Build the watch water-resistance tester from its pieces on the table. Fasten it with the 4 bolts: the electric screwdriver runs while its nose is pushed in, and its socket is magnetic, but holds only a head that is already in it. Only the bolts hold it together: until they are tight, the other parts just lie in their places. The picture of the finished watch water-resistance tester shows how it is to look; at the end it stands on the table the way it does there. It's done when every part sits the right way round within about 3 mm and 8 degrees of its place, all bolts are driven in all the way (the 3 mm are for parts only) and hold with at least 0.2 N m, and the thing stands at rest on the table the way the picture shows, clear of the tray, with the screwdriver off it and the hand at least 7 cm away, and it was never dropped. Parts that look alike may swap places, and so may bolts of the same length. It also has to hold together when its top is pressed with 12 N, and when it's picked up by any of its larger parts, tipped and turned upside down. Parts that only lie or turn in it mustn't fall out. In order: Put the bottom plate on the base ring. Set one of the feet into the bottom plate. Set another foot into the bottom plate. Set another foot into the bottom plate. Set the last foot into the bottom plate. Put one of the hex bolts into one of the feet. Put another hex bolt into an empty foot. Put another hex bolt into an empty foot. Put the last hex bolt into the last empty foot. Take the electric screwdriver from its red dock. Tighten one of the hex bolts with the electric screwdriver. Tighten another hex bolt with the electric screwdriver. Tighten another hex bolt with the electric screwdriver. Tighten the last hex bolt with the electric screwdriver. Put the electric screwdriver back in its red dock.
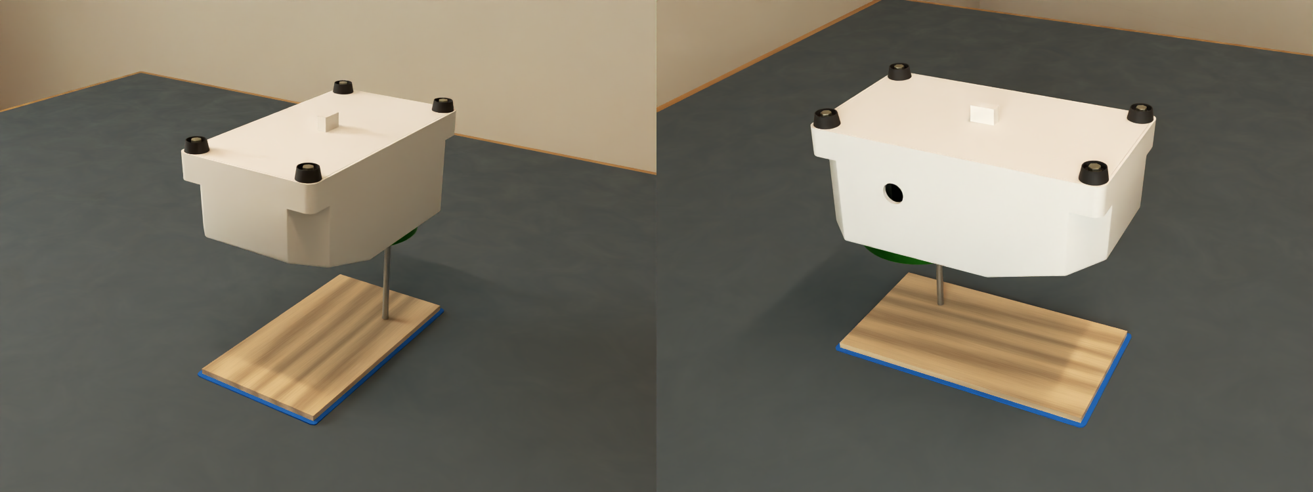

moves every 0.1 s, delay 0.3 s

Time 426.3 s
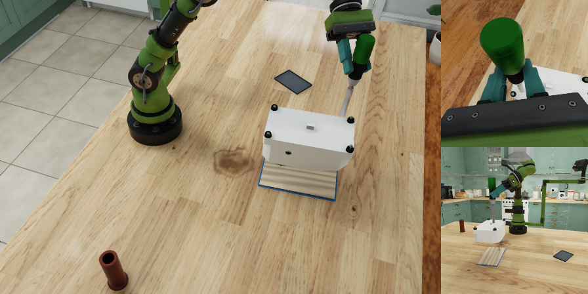C548 R573636429514557419402500482030e488609471

hold
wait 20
R502500503498500500500
R507501509496500499500
R509502514494500499500
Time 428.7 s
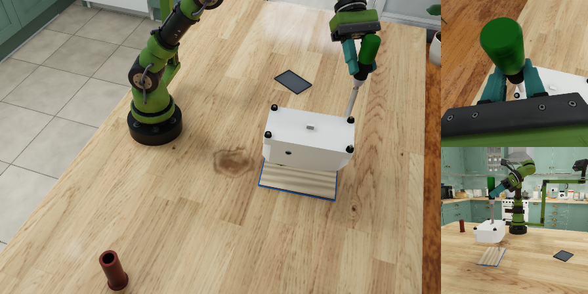C548 R574636429515557419402500482030e488609471

R507503515494500498500
R505504512495500499500
R503505506
R501504502
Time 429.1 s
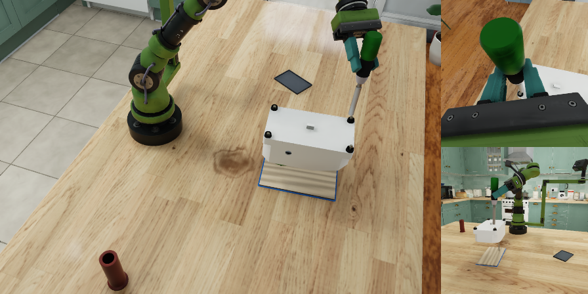C548 R577637434516550415402500482030e491611474

hold
hold
hold
hold
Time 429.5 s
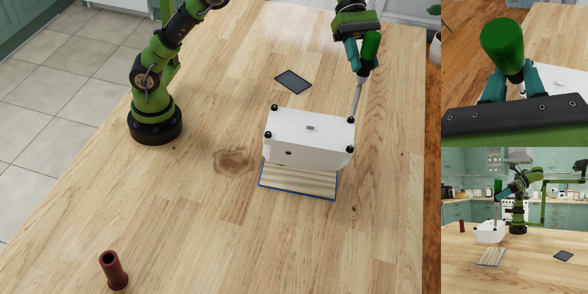C548 R578639436516549414402500482030e492611475

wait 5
R500501500
R500503499
R500504499
R500504499
R500503500
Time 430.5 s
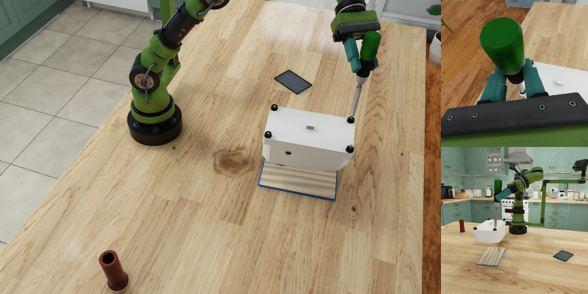C548 R578640436516549414402500482030e491611475

R500504500
R500503500
R500504501
R500505500500500500500
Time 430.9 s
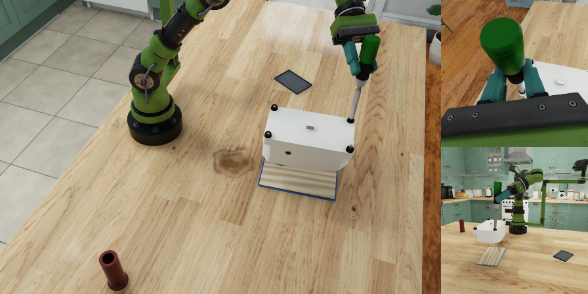C548 R578641435516548414402500482030e491611475

R500505500
R501505500
R501505500
R501506498502500500500
